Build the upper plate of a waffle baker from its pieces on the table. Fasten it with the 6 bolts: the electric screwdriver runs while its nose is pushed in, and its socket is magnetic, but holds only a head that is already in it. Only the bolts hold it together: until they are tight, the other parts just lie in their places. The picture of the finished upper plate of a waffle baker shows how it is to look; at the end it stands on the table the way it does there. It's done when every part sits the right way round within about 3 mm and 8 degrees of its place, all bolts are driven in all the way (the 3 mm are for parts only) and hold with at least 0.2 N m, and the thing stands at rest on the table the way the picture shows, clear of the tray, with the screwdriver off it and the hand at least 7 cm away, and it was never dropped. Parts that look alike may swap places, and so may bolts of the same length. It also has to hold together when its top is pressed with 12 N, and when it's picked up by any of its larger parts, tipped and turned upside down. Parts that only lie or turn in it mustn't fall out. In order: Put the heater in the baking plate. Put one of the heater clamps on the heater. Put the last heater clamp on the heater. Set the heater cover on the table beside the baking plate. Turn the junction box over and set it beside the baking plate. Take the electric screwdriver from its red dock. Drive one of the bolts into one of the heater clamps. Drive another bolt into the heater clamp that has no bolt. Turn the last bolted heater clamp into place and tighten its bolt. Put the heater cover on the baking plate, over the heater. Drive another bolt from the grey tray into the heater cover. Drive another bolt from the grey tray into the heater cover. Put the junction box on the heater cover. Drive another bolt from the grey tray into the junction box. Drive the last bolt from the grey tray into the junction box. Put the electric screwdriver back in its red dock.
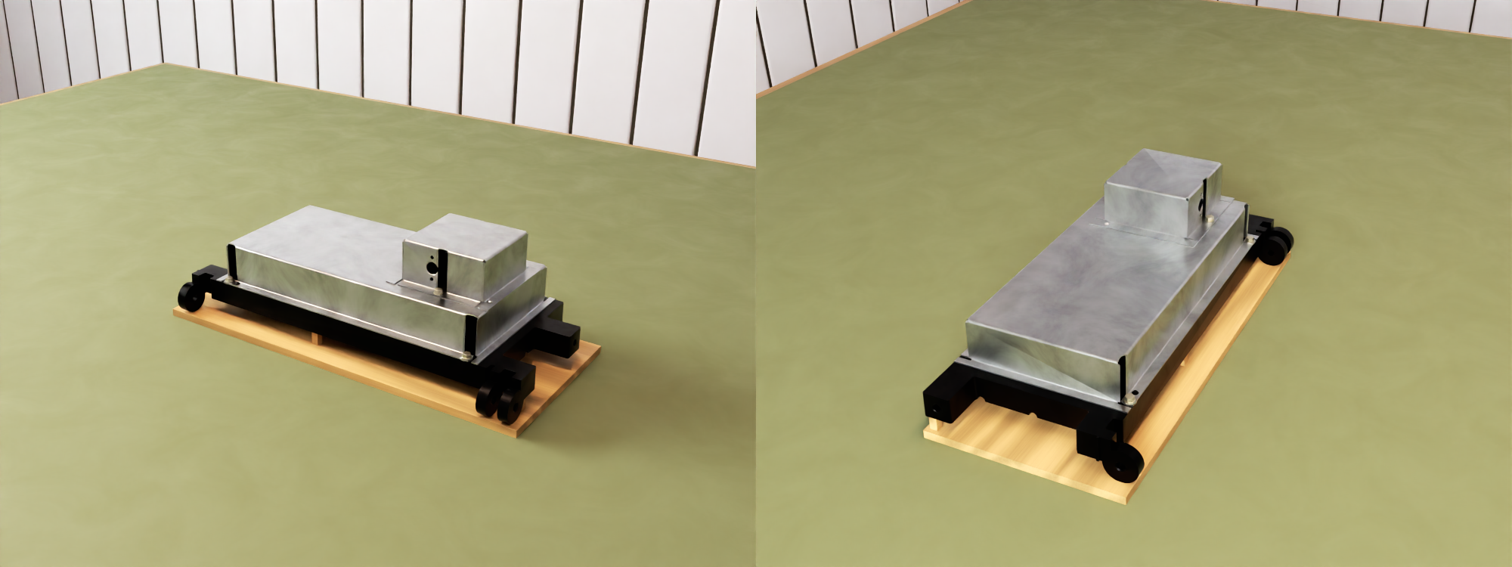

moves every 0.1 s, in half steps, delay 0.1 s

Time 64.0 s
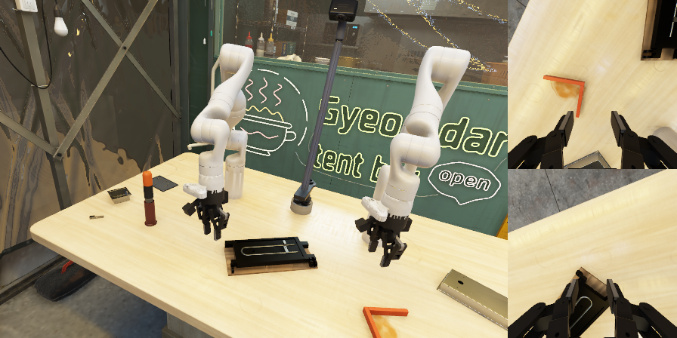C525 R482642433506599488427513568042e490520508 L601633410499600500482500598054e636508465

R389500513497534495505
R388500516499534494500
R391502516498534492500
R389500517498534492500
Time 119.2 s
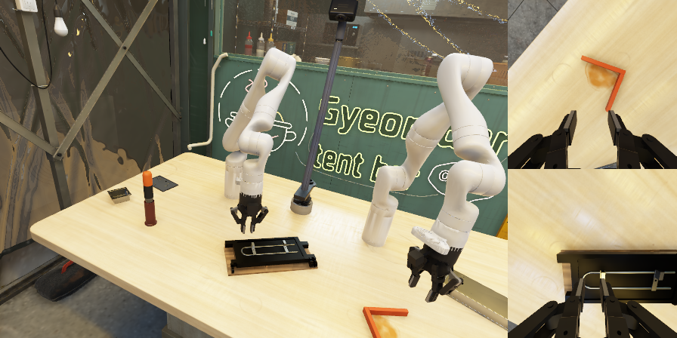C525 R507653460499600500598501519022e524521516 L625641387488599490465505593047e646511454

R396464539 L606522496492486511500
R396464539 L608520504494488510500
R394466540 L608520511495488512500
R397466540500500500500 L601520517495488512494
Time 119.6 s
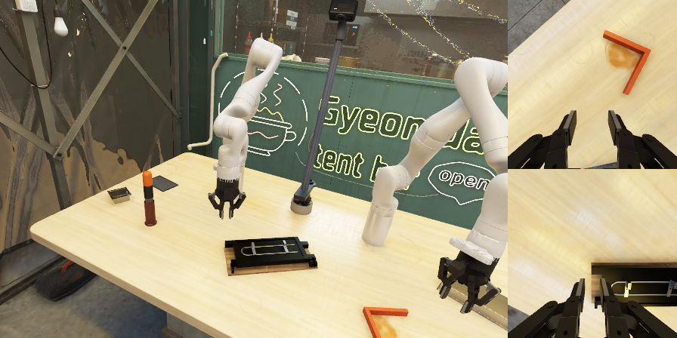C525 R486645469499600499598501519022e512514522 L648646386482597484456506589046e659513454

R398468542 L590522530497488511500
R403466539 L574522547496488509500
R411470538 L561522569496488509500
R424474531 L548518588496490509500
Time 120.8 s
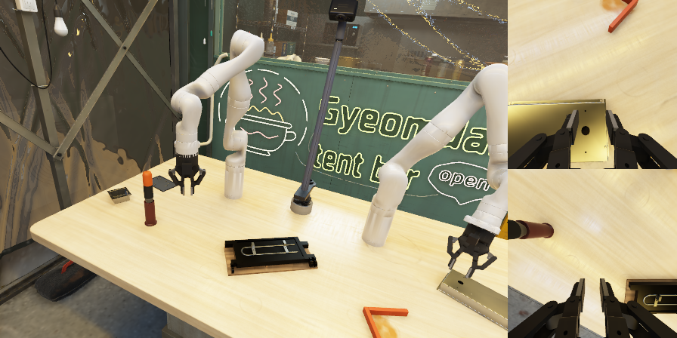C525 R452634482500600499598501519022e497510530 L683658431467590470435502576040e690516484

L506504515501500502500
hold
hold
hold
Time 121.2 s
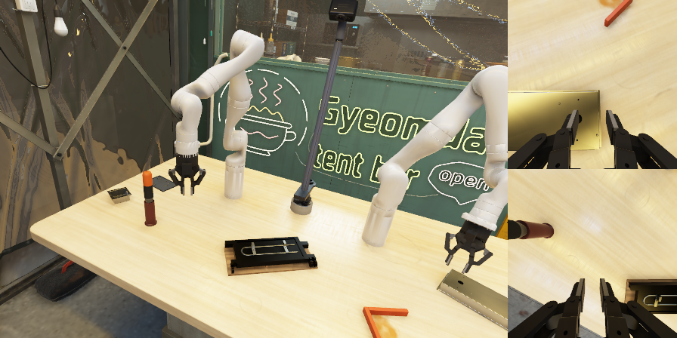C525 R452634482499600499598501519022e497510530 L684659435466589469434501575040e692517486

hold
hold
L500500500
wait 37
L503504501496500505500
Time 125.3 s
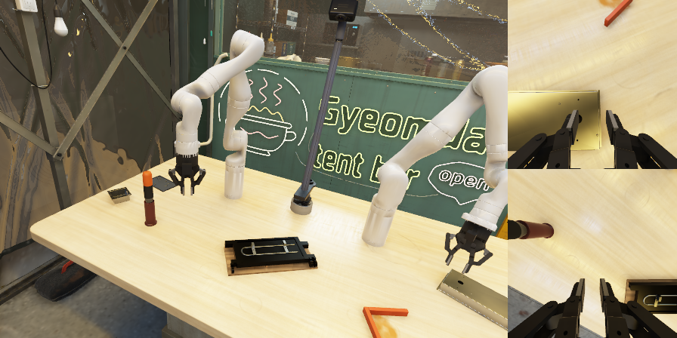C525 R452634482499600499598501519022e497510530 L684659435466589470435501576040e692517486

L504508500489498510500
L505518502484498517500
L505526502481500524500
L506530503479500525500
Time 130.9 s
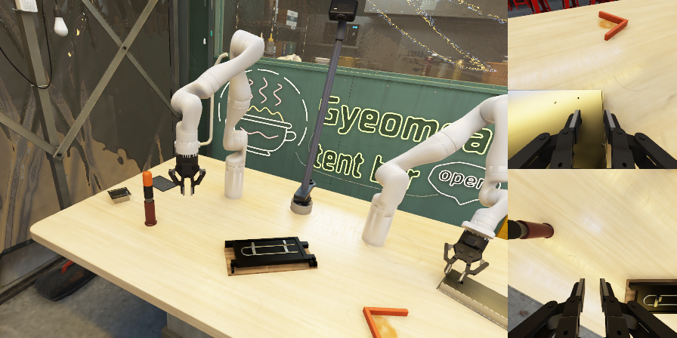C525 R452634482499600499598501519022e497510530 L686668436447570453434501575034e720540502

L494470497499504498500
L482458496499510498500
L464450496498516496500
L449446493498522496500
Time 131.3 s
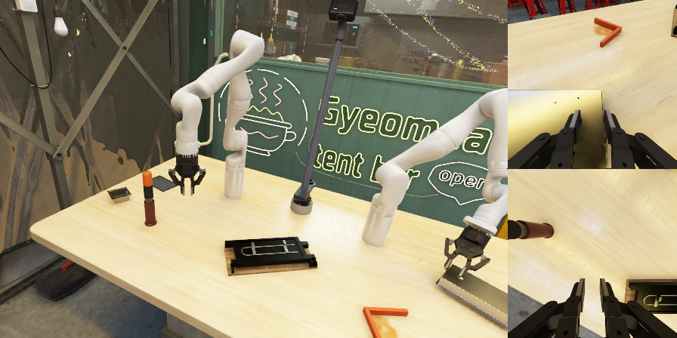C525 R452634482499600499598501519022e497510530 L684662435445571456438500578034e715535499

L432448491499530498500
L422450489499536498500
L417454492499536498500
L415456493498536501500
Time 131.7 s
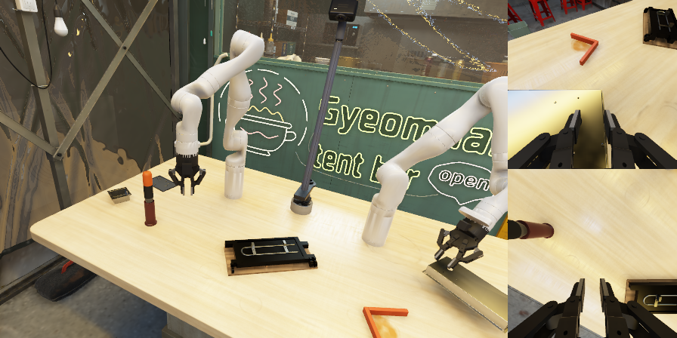C525 R452634482499600499598501519022e497510530 L669651434438572470456500590034e705526492

L414458491496536502500
L413464489496538502500
L411472490497538499500
L409480491498538501500
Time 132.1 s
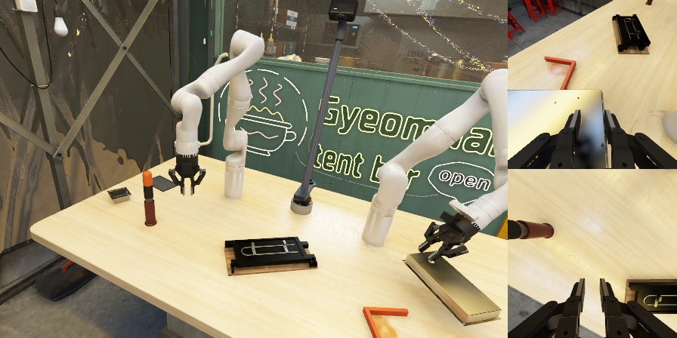C525 R452634482499600499598501519022e497510530 L650643432431572488482500598034e697520483

L409488491497540499500
L409496489497540499500
L406500488498540501500
L408504488497540504500
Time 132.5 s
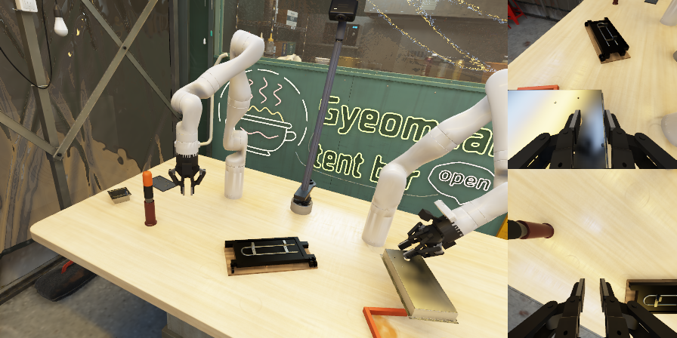C525 R452634482499600500598501519022e497510530 L631642430431572508512499599034e692520470

L410512488496540502500
L413522489496538502500
L415530488496536500500
L418538491497536499500
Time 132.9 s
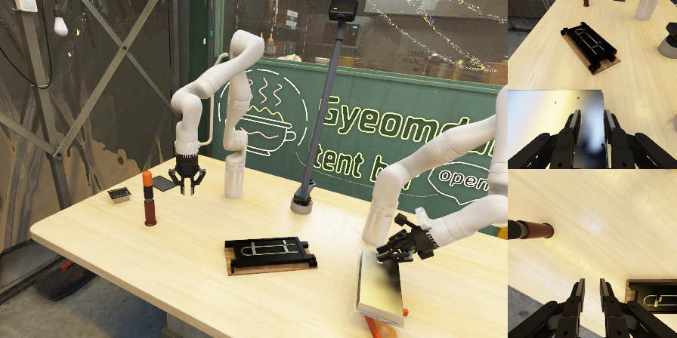C525 R452634482499600499598501519022e497510530 L612645428436572528540500592034e689526449

L419542493497536499500
L421544492496534502500
L422544493497532504500
L431544493499530503500
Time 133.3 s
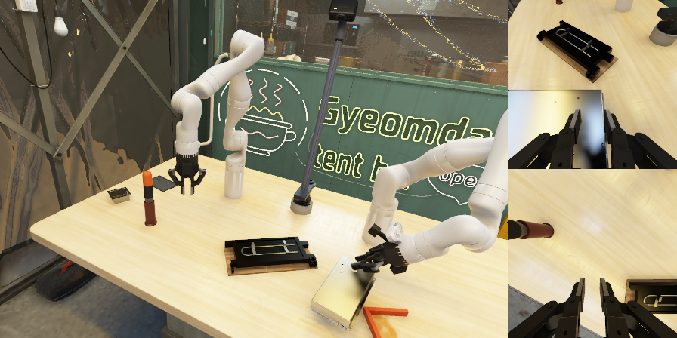C525 R452634482499600499598501519022e497510530 L595655427446572544562499578034e678536426

L443544494499526503500
L460540492497518504500
L475534495497510504500e473534467
L488524495
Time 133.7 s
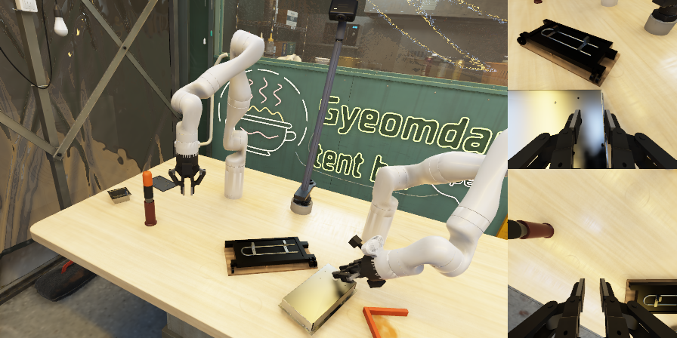C525 R452634482499600499598501519022e497510530 L584664425453571553575499566034e666548410

L496516497
L501510497498500501500
hold
hold
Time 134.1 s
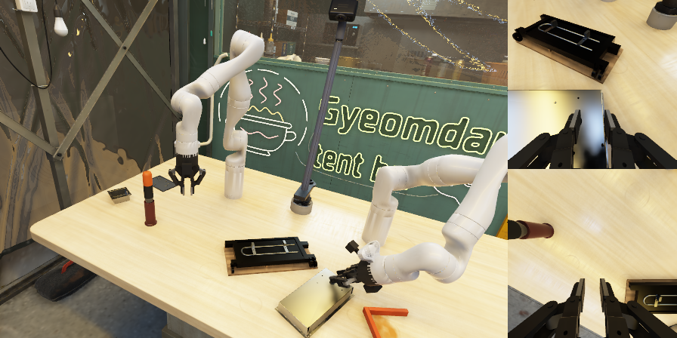C525 R452634482499600499598501519022e497510530 L583667425454571553576500566034e664551407

L499498498497500504500
hold
hold
hold
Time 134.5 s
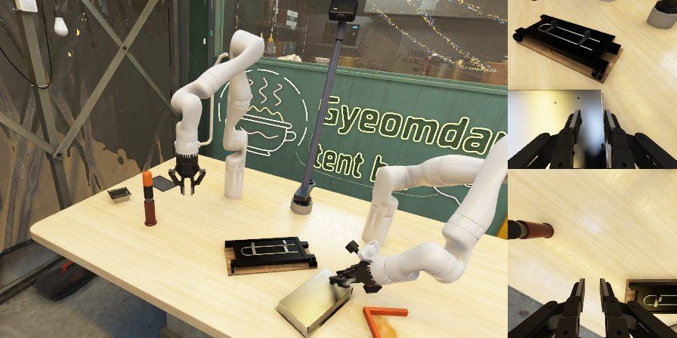C525 R452634482499600499598501519022e497510530 L583668425454571553576500565034e664552407

L502500499
L502502499
L502504499
L499504498
L499504498
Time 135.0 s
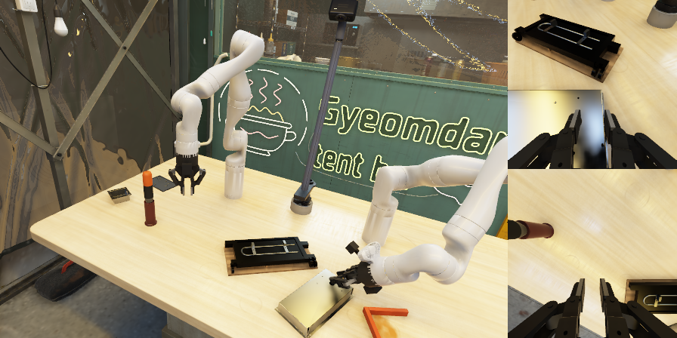C525 R452634482499600499598501519022e497510530 L583668425453571553576501566034e665552407

L500506500
L500498500
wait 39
L500500500500500500514
L500500500500500500504
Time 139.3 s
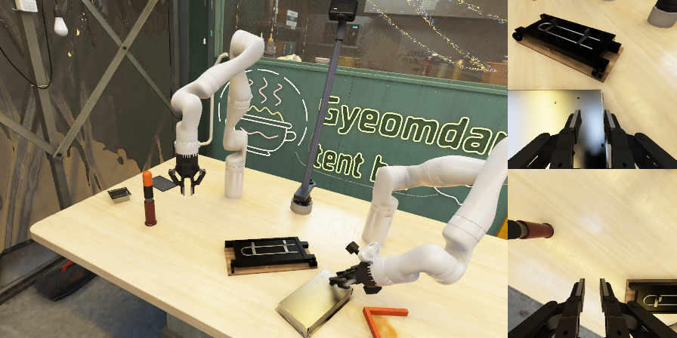C525 R452634482499600499598501519022e497510530 L583668425453571553575501566034e665553406

hold
hold
hold
L503502505502500499500
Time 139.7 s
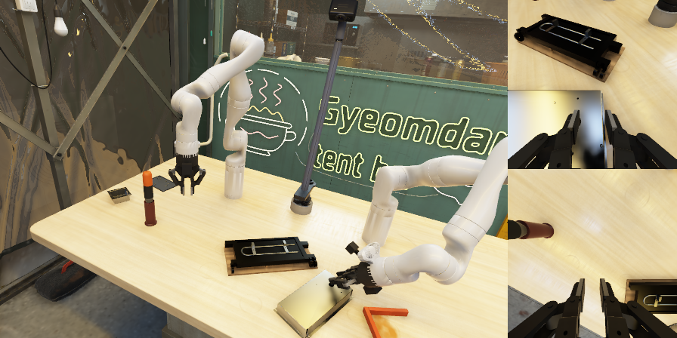C525 R452634482499600499598501519022e497510530 L583668425453571553575501566039e665553406

hold
R492500497500498500500 L502502504497500495500
R480500492499496498500 L502502504491500491500
R466502486496492497500 L502502504483500484500
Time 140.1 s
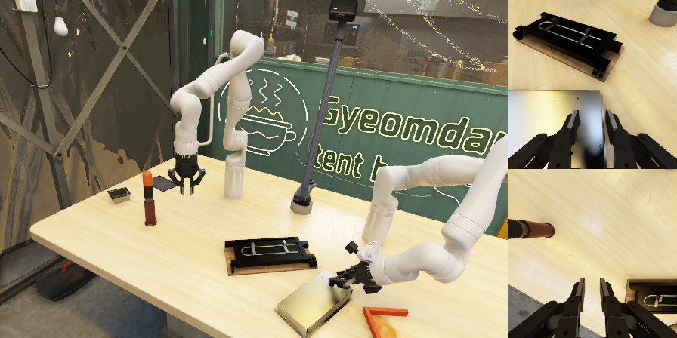C525 R451634482499600499598501520022e497510529 L583668425454573551575501566039e664552407

R452504482496488497500 L503502505475500479500
R438504476496484497500 L501502506469500471500
R431504471494484497500 L499502507464500467500
R431506471494484497500 L499500507464500467500
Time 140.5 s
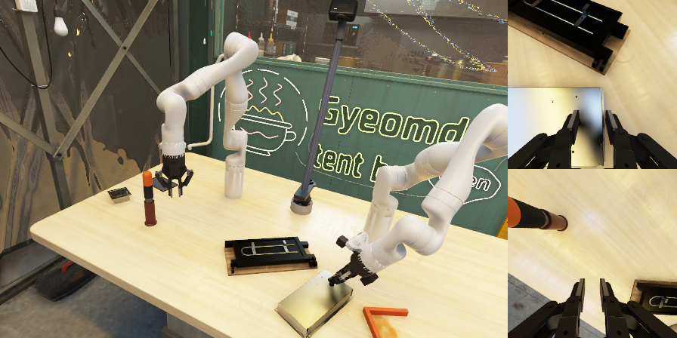C525 R440634477502600497596499529022e492512523 L582669426468587536575500566039e652538415

R433506472494484497500 L501500506465502468500
R434506474494484497500 L500498504467502472500
R430504474495484498500 L500498504471500475500
R430504474495484498500 L500498504475500477500
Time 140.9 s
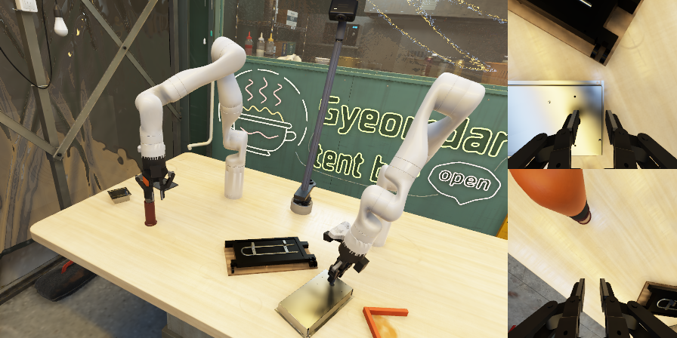C525 R426636471505600493591499540022e482517514 L582669427488598514576500565039e628524432

R427502468494484497500 L499494503479500482500
R423502470494484497500 L498486501484500486500
R425502478492482497500 L497474499
R428502492490480498500 L498466501496500497500
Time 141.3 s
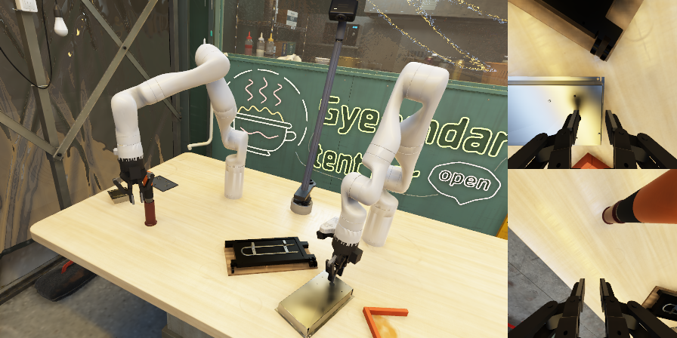C525 R411636465508599490586499552022e469523507 L582668428499600501576500566039e614519445

R435502514489476497500 L499460498
R440500532487474498500 L500458500
R443502550487474498500 L499464498
R445500558486472498500 L499474498
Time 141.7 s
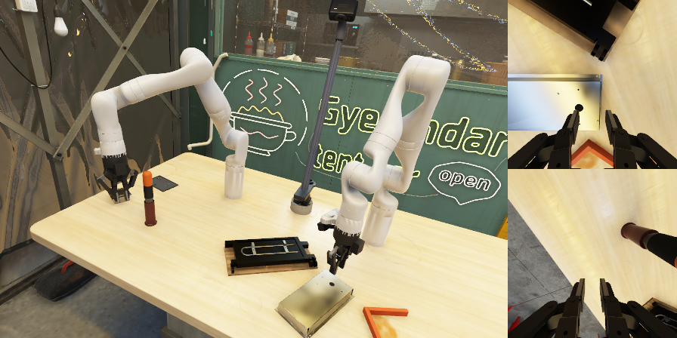C525 R397636469512598484575501566022e456527508 L581659427500600500575501566039e617515452

R448504564486472498500 L500486500
R449502565487472500500
R450502564487470500500
R450498564486470498500
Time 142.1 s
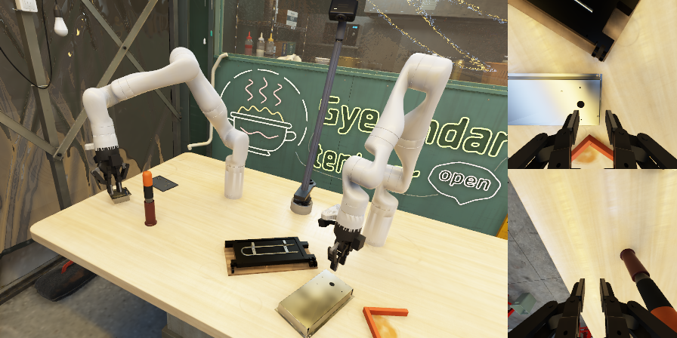C525 R386637482517596478559508580022e444528517 L581656427500600500575500566039e620513454

R450496564484472499500
R452496564485472501500
R456498566483470502500
R459502569483468502500
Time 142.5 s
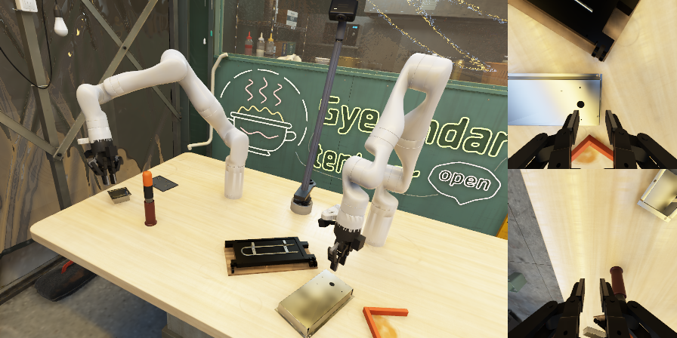C525 R377636493521594473543516589022e432530527 L581657427500600500575500566039e620513454

R462500574480466504500e446518574
R469500575479464502500
R469500579477466503500
R471500574475464504500
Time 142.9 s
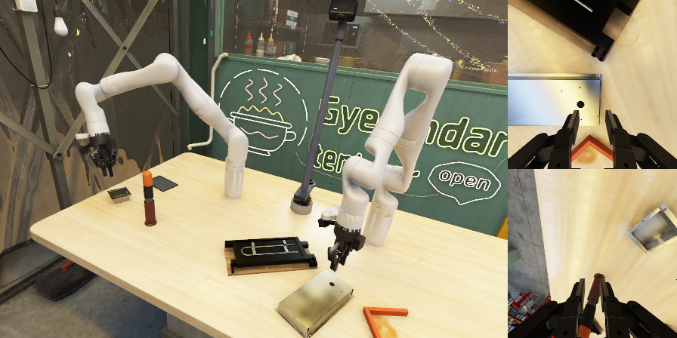C525 R368636510528589465516531593022e421535540 L581657427500600500575500566039e620514454

R473502577476464506500
R476504576474466507500
R476516571474468507500
R475530565476470506500
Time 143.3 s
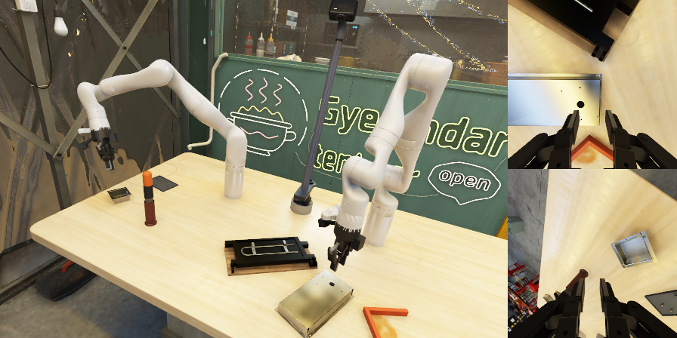C525 R363636526534584457491548587022e412542555 L581657427500600500575500566039e619514454

R477546555477472508500
R477558551477474508500
R481566546479474507500
R484568542480476508500
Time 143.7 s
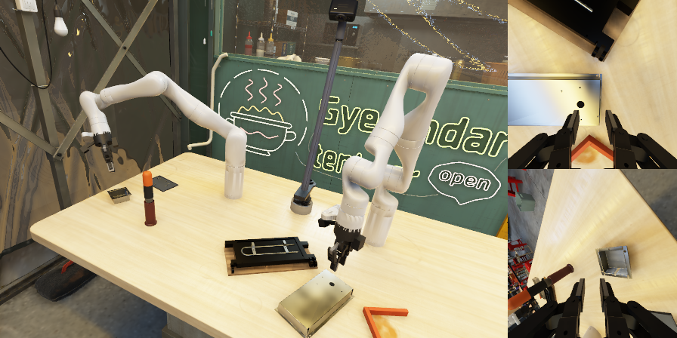C525 R358646538539578451471561574022e402555568 L581657427500600500575500566039e619514454

R486562539480478508500
R489554535483482507505
R491540525487488505500
R491524518491492505500
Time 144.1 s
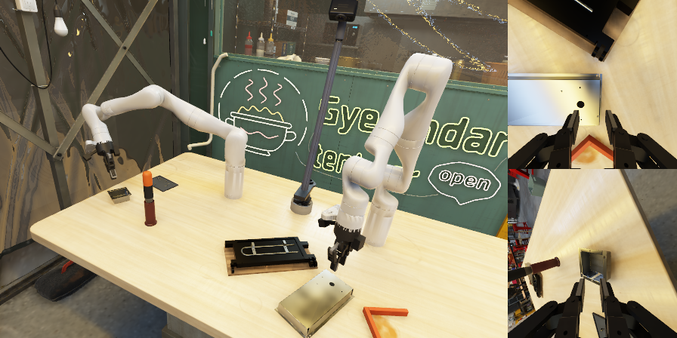C525 R355658546543574447457568560027e395571577 L581657427500600500575500566039e619513454

R496512509
R498504501498498501497
R500500500500500500500
hold
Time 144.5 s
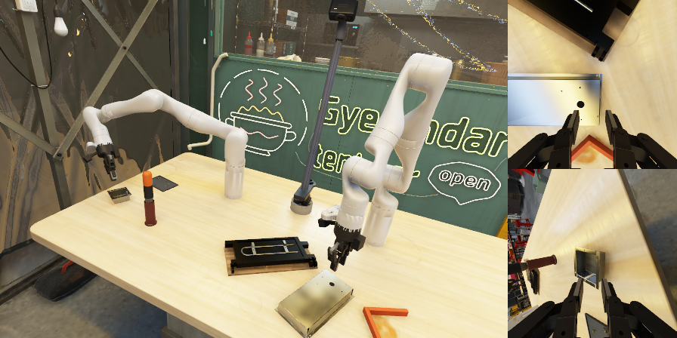C525 R355660547543572446454569556027e394576579 L581657427500600500575500566039e619513454

hold
hold
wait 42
R500502500
R501506497
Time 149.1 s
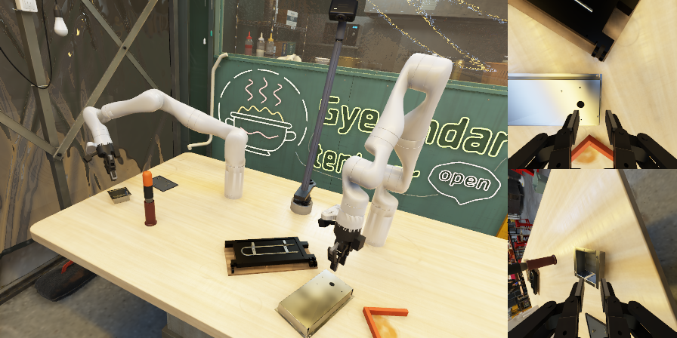C525 R355660548543573446455569557024e394576579 L581657427500600500575500566039e619514454

R504512495
R507518492
R507522492
R510524488
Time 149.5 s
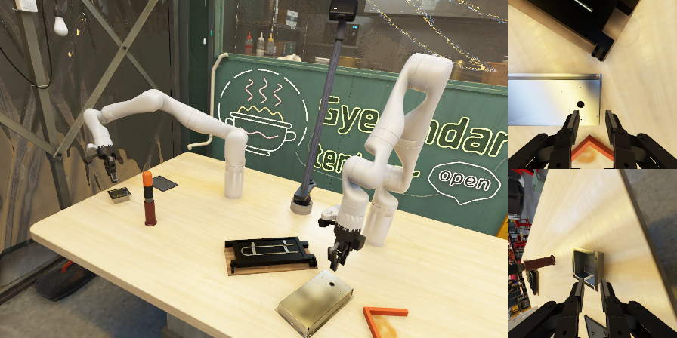C525 R355662547543572446455569557024e394576579 L581657427500600500575500566039e619513454

R510528488
R510524485
R508520489
R506514490
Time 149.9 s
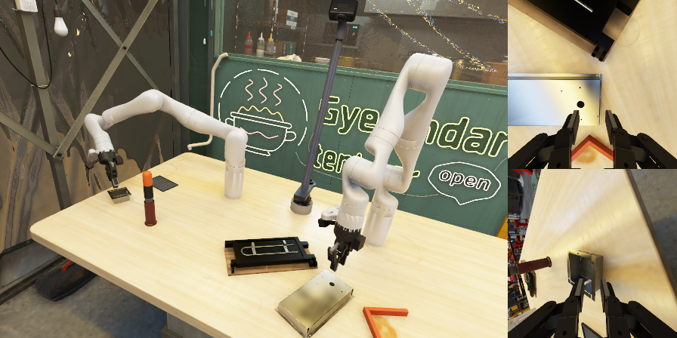C525 R357667545543572446455569556024e393576578 L581657427500600500575500566039e619513454

R503510494
R504506495
R501504497
hold
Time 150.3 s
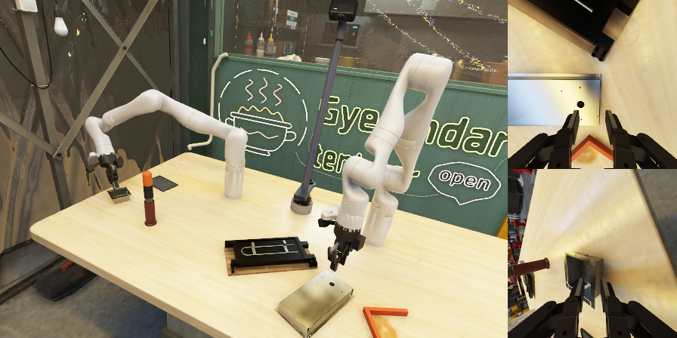C525 R359670543543572446455569557024e393576577 L581657427500600500575500566039e619513454

hold
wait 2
R500500500500500500476
hold
hold
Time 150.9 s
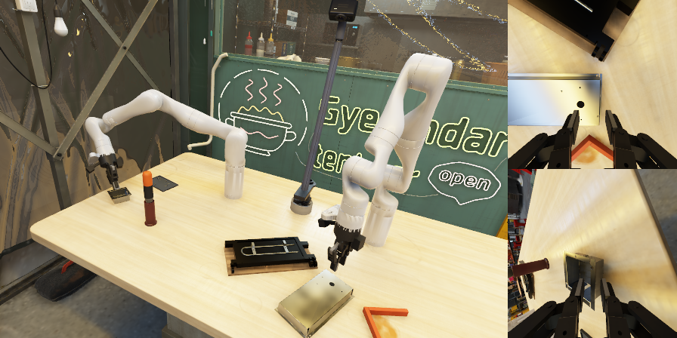C525 R359671542543572446455569557024e393576577 L581657427500600500575500566039e619513454

hold
hold
R501502502
R501504502
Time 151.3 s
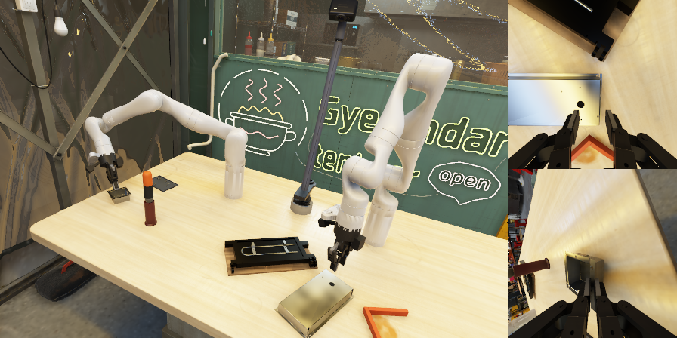C525 R359670542543572446455569556005e393576577 L581657427500600500575500566039e619513454

hold
hold
hold
hold
hold
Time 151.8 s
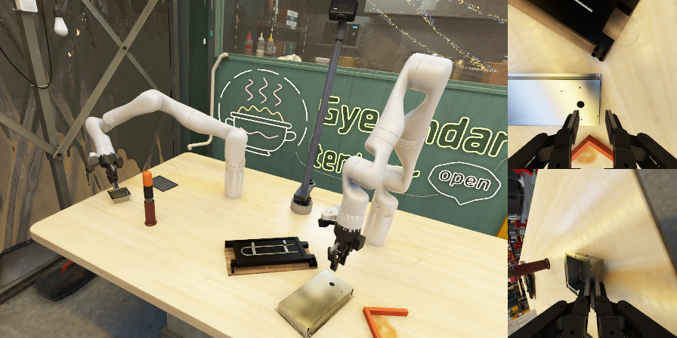C525 R359670542543572446455569556004e393576577 L581657427500600500575500566039e619513454

hold
hold
R503496496
R506490495
R510480488
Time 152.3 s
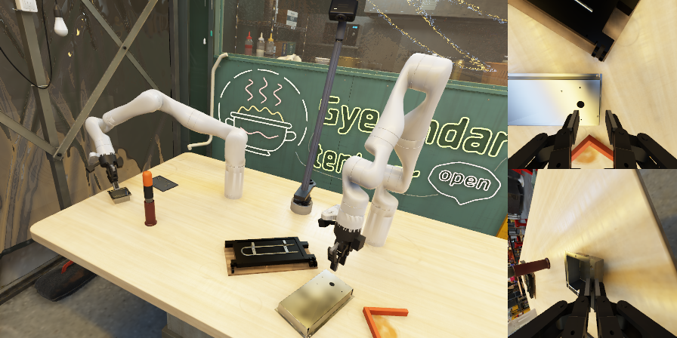C525 R359670542544572446455569556004e393576577 L581657427500600500575500566039e619513454

R516474483
R520464474503500501500
R497506504500500500500
hold
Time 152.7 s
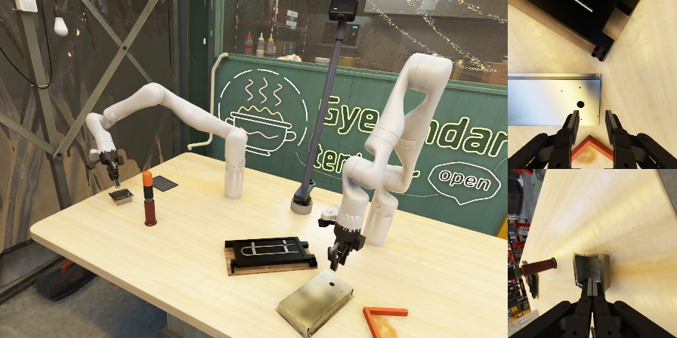C525 R362664538543573447454568557000e396568575 L581657427500600500575500566039e619514454

hold
R497494495 L500500500
R498500501
hold
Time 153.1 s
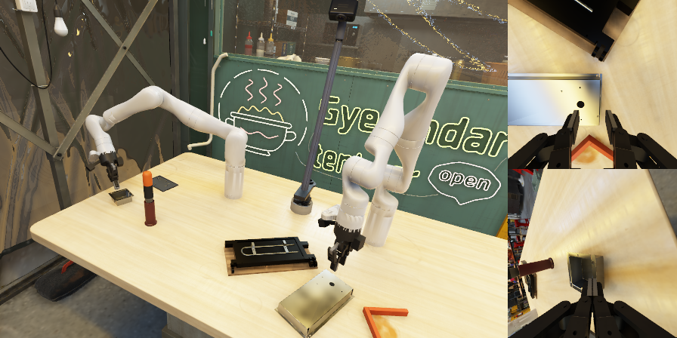C525 R360668541543572446455569556000e395571576 L581657427500600500575500566039e619514454

hold
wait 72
R500498500500500500514
R497492504500498500509
R493484508500494500517
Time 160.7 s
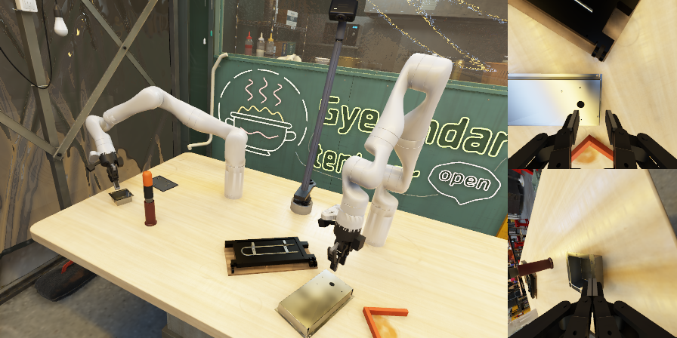C525 R360668541543572446455569556000e395572576 L581657427500600500575500566039e619514454

R489478510500492500500
R489478513502490499516
R488478511502490499500
R489480510500492500500
